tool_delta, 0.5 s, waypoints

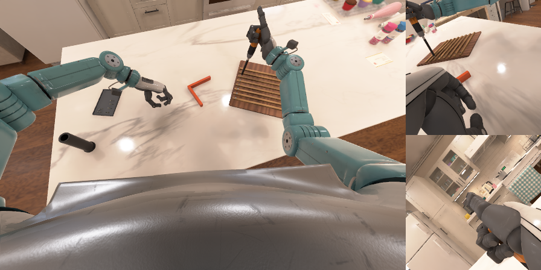R 144 322 544, -98 -10 17, 18 -8 98, 0, tips 67 94 79, 22 37 62, 5 35 56. L -172 500 338, 16 94 -31, -95 6 -31, 2, tips 17 -34 106, 18 -60 108, 6 -44 74. Base. Head -4 68. Camera 550, 0 93 38, 100 0 0

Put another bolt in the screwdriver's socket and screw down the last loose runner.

R496500500500499500500t496502500i501502497m500504499 L500500500500500500501t500500500i500500500m501500500 B500500500
